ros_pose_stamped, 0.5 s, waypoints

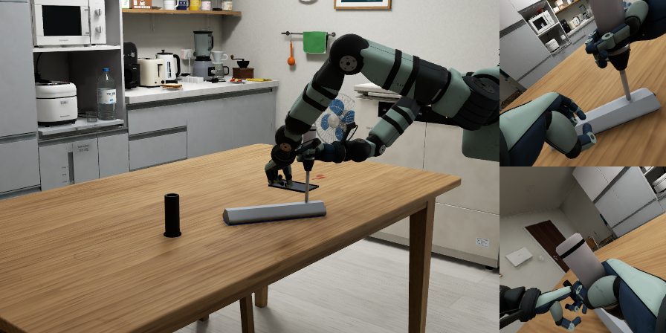R 557 176 955, -10 100 0, 100 10 -2, 0, tips 14 43 99, 18 45 104, 4 34 100, -10 40 99. L 563 249 867, -8 -30 -95, -96 28 -1, 3, tips 14 -28 90, 15 -50 92, 6 -37 62, -8 -34 55. Base. Camera -448 1658 1326, 61 -76 -23, -78 -63 1
right_pose: {position: {x: 0.5570, y: 0.1757, z: 0.9549}, orientation: {x: -0.480, y: -0.519, z: -0.471, w: 0.528}}
right_gripper: {position: 0.0000}
right_thumb: {thumb_x: 0.0136, thumb_y: 0.0426, thumb_z: 0.0991}
right_index: {index_x: 0.0176, index_y: 0.0454, index_z: 0.1040}
right_middle: {middle_x: 0.0042, middle_y: 0.0338, middle_z: 0.0997}
right_ring: {ring_x: -0.0097, ring_y: 0.0400, ring_z: 0.0992}
left_pose: {position: {x: 0.5626, y: 0.2490, z: 0.8667}, orientation: {x: 0.593, y: -0.789, z: 0.097, w: 0.125}}
left_gripper: {position: 0.0028}
left_thumb: {thumb_x: 0.0145, thumb_y: -0.0281, thumb_z: 0.0904}
left_index: {index_x: 0.0153, index_y: -0.0503, index_z: 0.0918}
left_middle: {middle_x: 0.0056, middle_y: -0.0367, middle_z: 0.0621}
left_ring: {ring_x: -0.0085, ring_y: -0.0338, ring_z: 0.0552}
base: {forward: 0.0000, left: 0.0000, turn_left: 0.000}

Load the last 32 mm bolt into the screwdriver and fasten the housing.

right_pose: {position: {x: 0.5566, y: 0.1754, z: 0.9486}, orientation: {x: -0.483, y: -0.520, z: -0.468, w: 0.527}}
right_thumb: {thumb_x: 0.0178, thumb_y: 0.0676, thumb_z: 0.0821}
right_index: {index_x: 0.0166, index_y: 0.0232, index_z: 0.0920}
right_middle: {middle_x: 0.0042, middle_y: 0.0340, middle_z: 0.1004}
right_ring: {ring_x: -0.0089, ring_y: 0.0373, ring_z: 0.0984}
left_pose: {position: {x: 0.5629, y: 0.2491, z: 0.8666}, orientation: {x: 0.593, y: -0.789, z: 0.097, w: 0.125}}
left_gripper: {position: 0.0027}
left_thumb: {thumb_x: 0.0146, thumb_y: -0.0280, thumb_z: 0.0903}
left_index: {index_x: 0.0153, index_y: -0.0498, index_z: 0.0917}
left_middle: {middle_x: 0.0055, middle_y: -0.0362, middle_z: 0.0616}
left_ring: {ring_x: -0.0085, ring_y: -0.0338, ring_z: 0.0553}
base: {forward: 0.0000, left: -0.0001, turn_left: 0.000}
